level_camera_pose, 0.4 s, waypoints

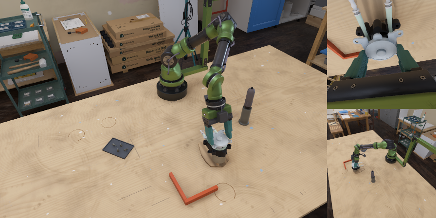R 179 658 599, 14 93 -35, 93 0 37, 66. Camera 783, -3 65 76, 100 4 0
R545664400514593465593500537066

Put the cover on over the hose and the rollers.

R545667400514593465593500537057
